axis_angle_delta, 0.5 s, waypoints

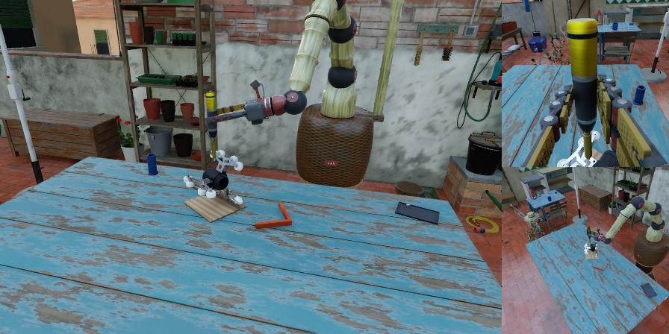R 619 -412 361, 10 -96 -25, -99 -11 0, 30. Base. Camera 1643 -17 664, -89 -22 -41, -25 97 2

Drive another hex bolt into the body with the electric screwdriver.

position: 0.4 -0.5 -6.5; rotation: -0.48 -0.02 0.87 5.8; gripper: 0.0
base: 0.0 0.0 0.0
